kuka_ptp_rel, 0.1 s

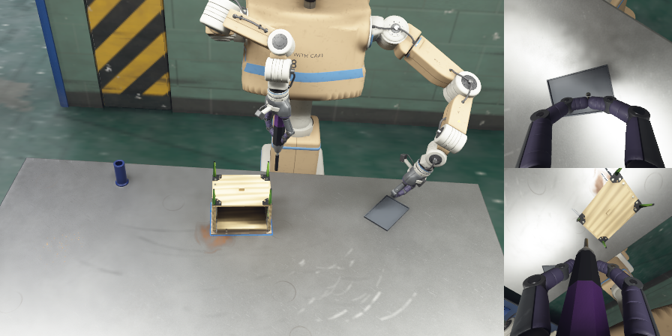R joints 126 3 -114 83 -70 41 -54, 396 -84 373, -6 5 -100, -71 -70 0, 27, tips 0 -26 145, 0 18 146. L joints 46 57 -67 85 -70 0 57, 312 348 62, -10 -35 -93, -62 75 -22, 0, tips 0 8 130, 0 -6 130. Torso joints 581. Base. Camera 1726 -138 1416, -75 -1 -66, -4 100 3

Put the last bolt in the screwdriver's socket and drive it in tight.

R: PTP_REL {A1 0.48, A2 0.46, A3 2.67, A4 4.07, A5 0.26, A6 -0.90, A7 1.75}
R: GRIP(11.6)
L: PTP_REL {A1 -1.93, A2 0.70, A3 1.20, A4 -0.47, A5 1.90, A6 3.46, A7 -0.17}
